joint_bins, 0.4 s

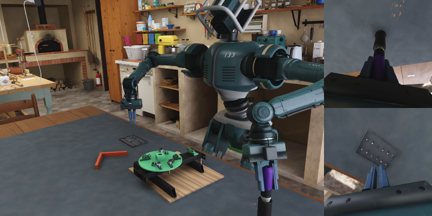R joints 91 87 -110 116 -98 72 -15, 340 -410 110, 0 1 -100, 70 -71 -1, 8. L joints 93 75 -108 107 -114 76 -85, 443 447 142, 18 29 -94, -85 53 0, 29. Torso joints 401. Base. Camera 1094 800 584, -60 -75 -28, -77 63 -5

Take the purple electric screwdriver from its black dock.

127 128 129 128 128 128 128 21 148 132 139 133 143 153 117 0 128 128 128 128
